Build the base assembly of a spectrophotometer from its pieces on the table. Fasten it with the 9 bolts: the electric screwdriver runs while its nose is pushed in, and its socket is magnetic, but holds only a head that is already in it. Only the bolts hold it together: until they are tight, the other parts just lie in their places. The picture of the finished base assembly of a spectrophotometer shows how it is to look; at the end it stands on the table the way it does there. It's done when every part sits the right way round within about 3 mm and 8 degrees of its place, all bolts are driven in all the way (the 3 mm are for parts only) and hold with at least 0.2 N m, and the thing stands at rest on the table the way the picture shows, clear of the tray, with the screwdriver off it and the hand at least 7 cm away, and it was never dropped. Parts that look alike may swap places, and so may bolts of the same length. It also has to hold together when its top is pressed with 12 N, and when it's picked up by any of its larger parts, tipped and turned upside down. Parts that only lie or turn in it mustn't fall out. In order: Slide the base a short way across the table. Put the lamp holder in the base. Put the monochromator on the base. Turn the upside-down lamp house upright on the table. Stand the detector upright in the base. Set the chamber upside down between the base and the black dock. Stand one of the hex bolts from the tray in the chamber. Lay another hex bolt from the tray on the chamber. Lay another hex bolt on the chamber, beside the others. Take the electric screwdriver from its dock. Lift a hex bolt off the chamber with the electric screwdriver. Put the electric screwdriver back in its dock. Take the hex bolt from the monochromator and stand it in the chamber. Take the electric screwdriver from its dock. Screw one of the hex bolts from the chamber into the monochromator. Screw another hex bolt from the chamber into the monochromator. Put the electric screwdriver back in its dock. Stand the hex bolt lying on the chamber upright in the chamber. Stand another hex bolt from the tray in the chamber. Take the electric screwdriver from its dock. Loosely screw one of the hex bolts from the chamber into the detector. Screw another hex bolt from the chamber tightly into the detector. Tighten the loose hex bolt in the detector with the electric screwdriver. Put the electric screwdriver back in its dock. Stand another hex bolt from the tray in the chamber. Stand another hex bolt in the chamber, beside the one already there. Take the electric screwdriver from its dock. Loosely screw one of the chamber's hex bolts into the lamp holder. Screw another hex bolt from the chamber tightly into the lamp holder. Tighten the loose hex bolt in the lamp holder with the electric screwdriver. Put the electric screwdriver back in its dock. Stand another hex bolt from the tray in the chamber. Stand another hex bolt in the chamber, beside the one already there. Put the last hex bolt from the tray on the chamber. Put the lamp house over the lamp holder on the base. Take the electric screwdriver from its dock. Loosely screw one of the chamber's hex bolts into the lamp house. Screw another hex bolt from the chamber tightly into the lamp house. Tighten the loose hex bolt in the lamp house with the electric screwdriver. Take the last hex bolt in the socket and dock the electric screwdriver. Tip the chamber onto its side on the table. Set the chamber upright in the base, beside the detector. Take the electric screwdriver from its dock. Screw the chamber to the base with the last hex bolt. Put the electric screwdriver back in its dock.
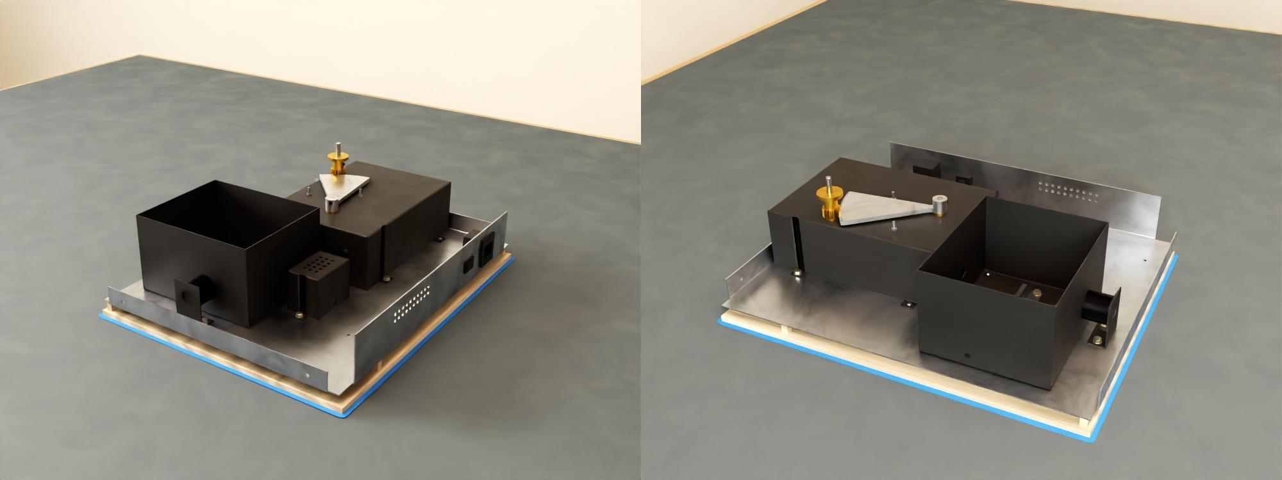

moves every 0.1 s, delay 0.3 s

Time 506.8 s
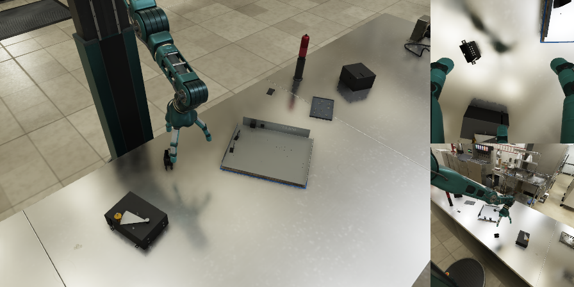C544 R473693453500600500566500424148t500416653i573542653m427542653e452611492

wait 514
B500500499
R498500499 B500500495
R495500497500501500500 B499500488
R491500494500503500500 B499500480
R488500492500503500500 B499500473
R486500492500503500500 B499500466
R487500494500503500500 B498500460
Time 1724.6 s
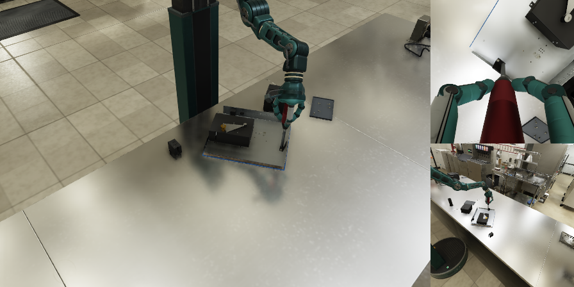C544 R564695482501600499513501599028t500478652i521512651m481511652e537630559

Rt501526486i475473479m523478482
Rt501526485i475473479m523478482
Rt501527485i475473479m523478482
Rt501526485i475473479m523478482
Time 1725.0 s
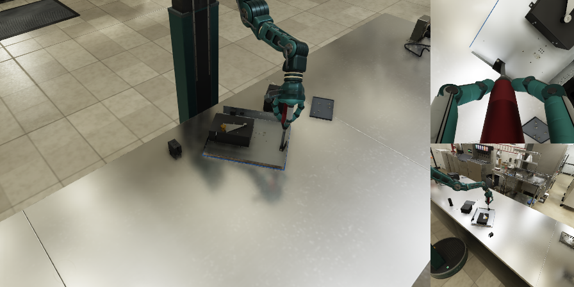C544 R563695482501600499513501599028t500478652i521512651m481511652e537631559

Rt501526486i475473479m523478482
Rt501526486i475473479m523478482
Rt501526485i475473479m523478482
R500498500t501526485i475473479m523478482
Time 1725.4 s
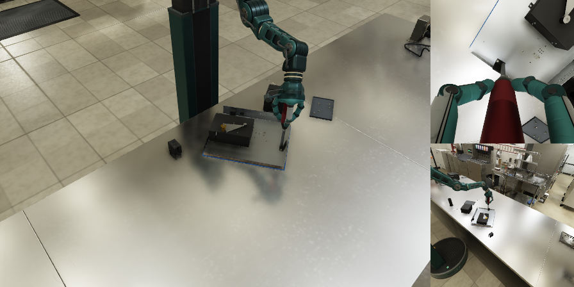C544 R563695482501600499513501599028t500478652i521512651m481511652e537630559

R501498499500501499500t501526485i475473479m523478482
Rt501526485i475473479m523478482
R500499500500500500500t501526485i475473479m523478482
Rt501526485i475473479m523478482
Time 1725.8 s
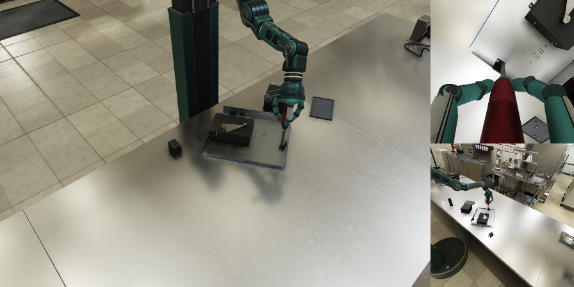C544 R563694482501600499513501599028t500478652i521512651m481511652e537630559

Rt501526485i475473479m523478482
Rt501526485i475473479m523478482
Rt501526485i475473479m523478482
Rt501526486i475473479m523478482
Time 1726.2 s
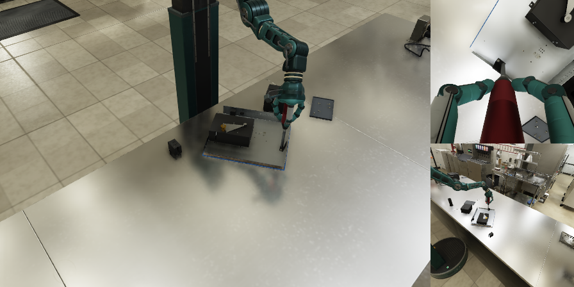C544 R563694482501600499513501599028t500478652i521512651m481511652e537630559

Rt501526486i475473479m523478482
R499499501t501526485i475473479m523478482
R499501502t501526485i475473479m523478482
R499501501t501526485i475473479m523478482
R500500500t501526486i475473479m523478482
Rt501526486i475473479m523478482
Rt501526486i475473479m523478482
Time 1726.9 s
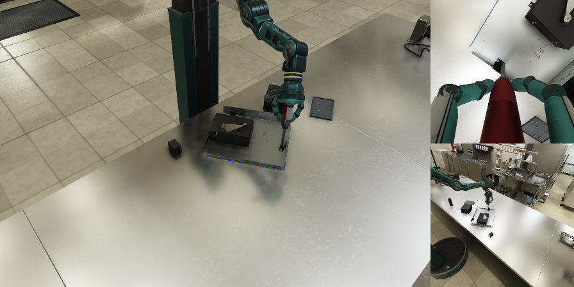C544 R563695482501600499513501599028t500478652i521512651m481511652e536630559

Rt501526486i475473479m523478482
Rt501526486i475473479m523478482
Rt501526486i475473479m523478482
Rt501526486i475473479m523478482
Rt501526486i475473479m523478482
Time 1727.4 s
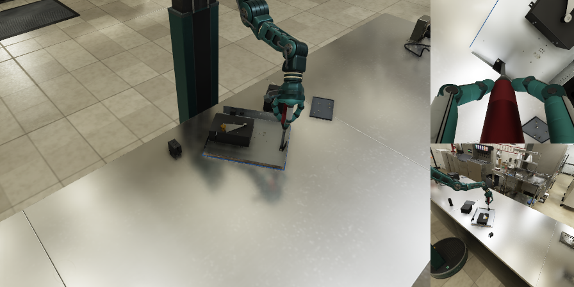C544 R563695482501600499513501599028t500478652i521512651m481511652e537630559

Rt501526486i475473479m523478482
Rt501526486i475473479m523478482
Rt501526486i475473479m523478482
Rt501526486i475473479m523478482
Rt501526486i475473479m523478482
Rt501526486i475473479m523478482
Rt501526486i475473479m523478482
Rt501526486i475473479m523478482
Rt501526486i475473479m523478482
Rt501526486i475473479m523478482
Rt501526486i475473479m523478482
Rt501526486i475473479m523478482
Rt501526486i475473479m523478482
Rt501526486i475473479m523478482
Rt501526486i475473479m523478482
Rt501526486i475473479m523478482
Rt501526486i475473479m523478482
Rt501526486i475473479m523478482
Rt501526486i475473479m523478482
Rt501526486i475473479m523478482
Rt501526486i475473479m523478482
Rt501526486i475473479m523478482
Rt501526486i475473479m523478482
Rt501526486i475473479m523478482
Rt501526486i475473479m523478482
Rt501526486i475473479m523478482
Rt501526486i475473479m523478482
Rt501526486i475473479m523478482
Rt501526486i475473479m523478482
Rt501526486i475473479m523478482
Rt501526486i475473479m523478482
Rt501526486i475473479m523478482
Rt501526486i475473479m523478482
Rt501526486i475473479m523478482
Rt501526486i475473479m523478482
Rt501526486i475473479m523478482
Rt501526486i475473479m523478482
Rt501526486i475473479m523478482
Rt501526486i475473479m523478482
Rt501526486i475473479m523478482
Rt501526486i475473479m523478482
Rt501526486i475473479m523478482
Rt501526486i475473479m523478482
Rt501526486i475473479m523478482
Rt501526486i475473479m523478482
Rt501526486i475473479m523478482
Rt501526486i475473479m523478482
Rt501526486i475473479m523478482
Rt501526486i475473479m523478482
Rt501526486i475473479m523478482
Rt501526486i475473479m523478482
Rt501526486i475473479m523478482
Rt501526486i475473479m523478482
Rt501526486i475473479m523478482
Rt501526486i475473479m523478482
Rt501526486i475473479m523478482
Rt501526486i475473479m523478482
Rt501526486i475473479m523478482
Rt501526486i475473479m523478482
Rt501526486i475473479m523478482
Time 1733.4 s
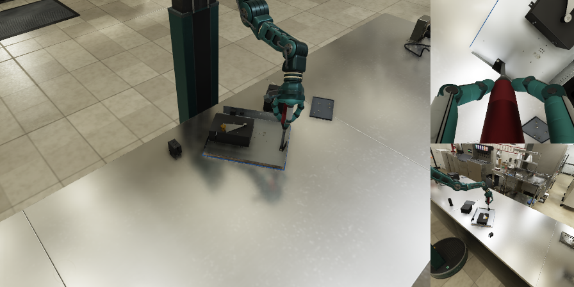C544 R563695482501600499513501599028t500478652i521512651m481511652e537630559

Rt501526486i475473479m523478482
Rt501526486i475473479m523478482
Rt501526486i475473479m523478482
Rt501526486i475473479m523478482
Rt501526486i475473479m523478482
Rt501526486i475473479m523478482
Rt501526486i475473479m523478482
Rt501526486i475473479m523478482
Rt501526486i475473479m523478482
Rt501526486i475473479m523478482
Rt501526486i475473479m523478482
Rt501526486i475473479m523478482
Rt501526486i475473479m523478482
R500501500t501526486i475473479m523478482
R500503500t501526486i475473479m523478482
R500505500t501526486i475473479m523478482
R500506500t501526486i475473479m523478482
Rt501526486i475473479m523478482
Rt501526486i475473479m523478483
R500504501t501526486i475473479m523478483
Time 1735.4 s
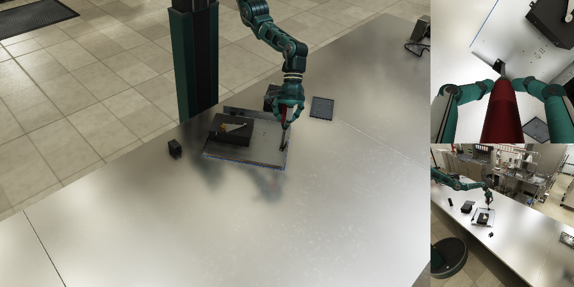C544 R563695482501600499513501599028t500479652i521512651m481511652e537630559

Rt501526486i475473479m523478483
Rt501526486i474473479m523478483
Rt501526486i475473479m523478482
Rt501526486i475473479m523478482
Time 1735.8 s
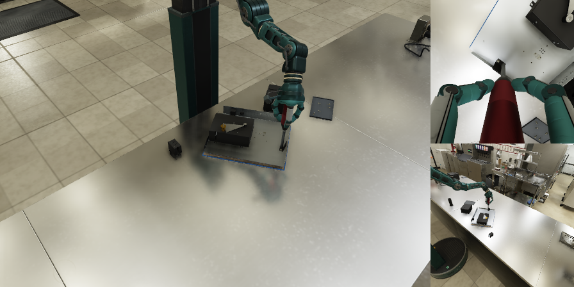C544 R563696482501600499513501599028t500479652i521512651m481511652e537630559

Rt501526486i475473479m523478482
Rt501526486i474473479m523478483
Rt501526486i474473479m523478483
R500500501t501526486i474473479m523478482
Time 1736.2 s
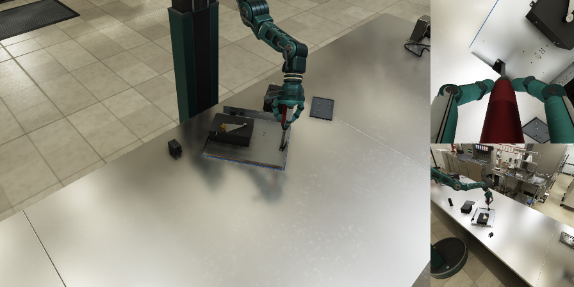C544 R563696482501600499513501599028t500478652i521512651m481511652e537630559

R500498501t501526486i475473479m523478482
Rt501526486i475473479m523478482
Rt501526486i475473479m523478482
Rt501526486i474473479m523478483
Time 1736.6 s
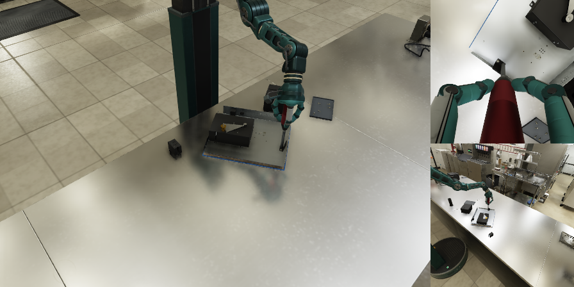C544 R563695482501600499513501599028t500478652i521512651m481511652e537630559

Rt501526486i474473479m523478483
Rt501526486i475473479m523478482
Rt501526486i475473479m523478482
Rt501526487i475473479m523478483
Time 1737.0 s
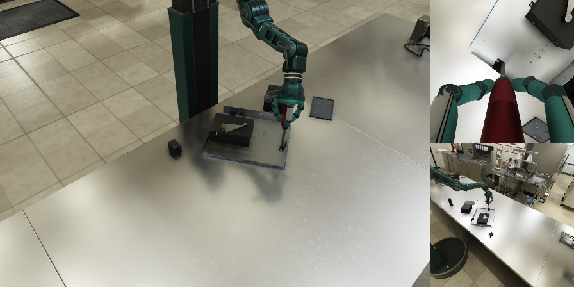C544 R563695482501600499513501599028t500478652i521512651m481511652e537630559

Rt501526486i474473479m523478483
Rt501526486i474473479m523478483
Rt501527486i475473479m523478483
Rt501527486i475473479m523478483
R500503500t501526486i475473479m523478483
R500506500t501526486i475473479m523478483
Rt501527486i474473479m523478483
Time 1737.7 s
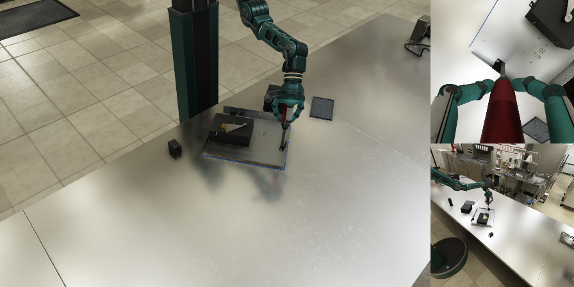C544 R563695482501600499513501599028t500478652i521512651m481511652e537630559

R500504501t501527485i474473479m523478483
Rt501526486i475473479m523478483
R500505500t501526486i474473479m523478483
Rt501526486i474473479m523478483
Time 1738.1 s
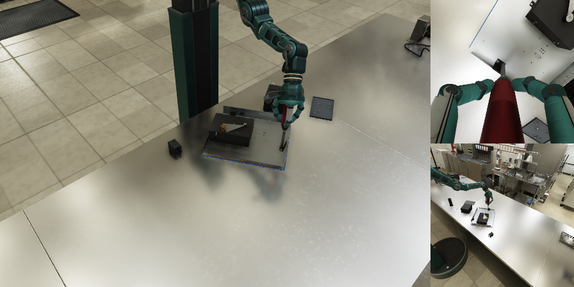C544 R563696482501600499513501599028t500478652i521512651m481511652e537630559

Rt501527485i474473479m523478483
R500504501t501527485i475473479m523478483
R500505501t501526486i475473479m523478483
Rt501526486i474473479m523478483
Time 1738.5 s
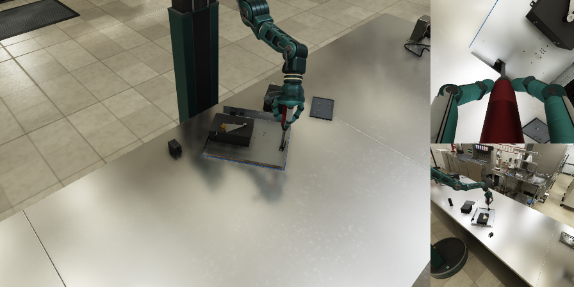C544 R563696482501600499513501599028t500478652i521512651m481511652e537630559

Rt501526486i474473479m523478483
Rt501526486i474473479m523478483
Rt501526486i475473479m523478483
Rt501526486i475473479m523478483
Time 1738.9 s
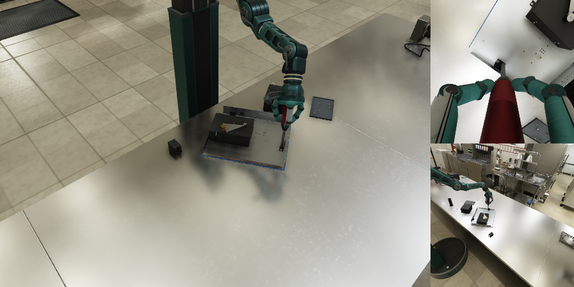C544 R563696482501600499513501599028t500478652i521512651m481511652e537630559

Rt501526486i475473479m523478483
Rt501526486i474473479m523478483
Rt501526486i474473479m523478483
Rt501526486i474473479m523478483
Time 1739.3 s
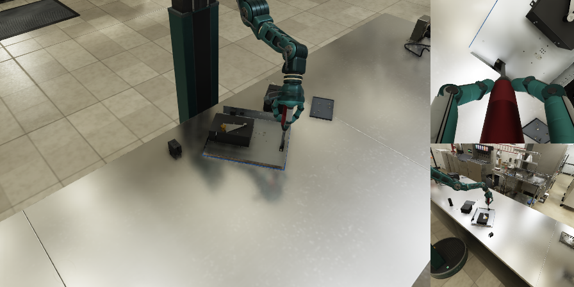C544 R563697482501600499513501599028t500478652i521512651m481511652e537630559

Rt501526486i474473479m523478483
Rt501526486i474473479m523478483
R500502500t501526486i474473479m523478483
R500499500t501526486i474473479m523478483
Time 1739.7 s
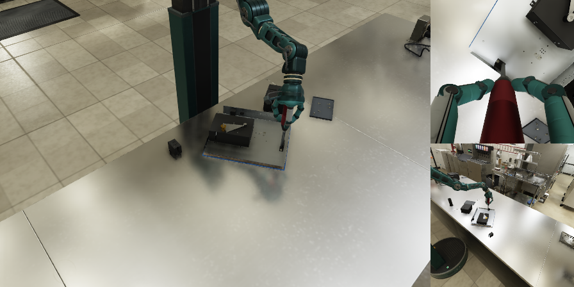C544 R563697482501600499513501599028t500478652i521512651m481511652e537630559

R499498500t501526486i474473479m523478483
Rt501526486i474473479m523478483
Rt501526486i475473479m523478483
Rt501526486i475473479m523478483
